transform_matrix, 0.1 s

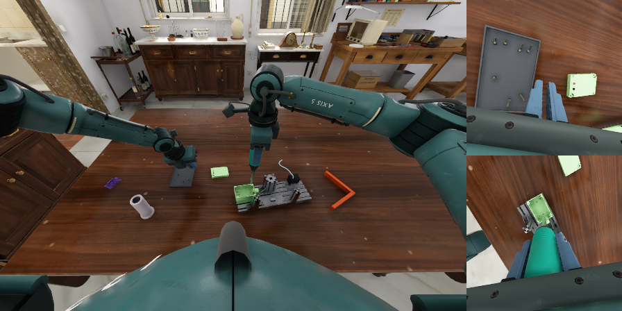R 440 -68 234, 1 1 -100, 100 -8 0, 36. L 547 172 66, 31 -22 -92, -2 -97 23, 8. Base. Head 0 45. Camera 111 0 564, 71 0 -71, 0 -100 0
right matrix: 0.085 0.996 0.005 0.440 0.996 -0.085 0.007 -0.068 0.008 0.005 -1.000 0.234; gripper: 0.036
left matrix: 0.950 -0.022 0.311 0.547 0.050 -0.973 -0.224 0.172 0.308 0.228 -0.924 0.066; gripper: 0.008
base: 0.000 0.000 0.000
head: -0.001 0.787

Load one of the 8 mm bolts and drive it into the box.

right matrix: 0.090 0.996 -0.001 0.437 0.996 -0.090 0.008 -0.069 0.008 -0.002 -1.000 0.214; gripper: 0.000
left matrix: 0.960 0.233 0.153 0.540 0.247 -0.965 -0.086 0.211 0.127 0.121 -0.985 0.063
